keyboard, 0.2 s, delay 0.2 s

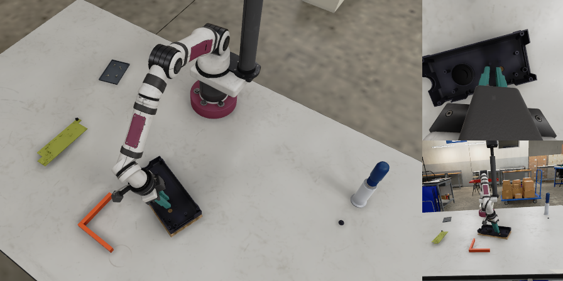R -137 1053 497, 30 95 9, 27 0 -96, 13. Camera 1086, 0 83 56, 100 0 0

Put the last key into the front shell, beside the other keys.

> d23 r11 s4 e3 j1 z23
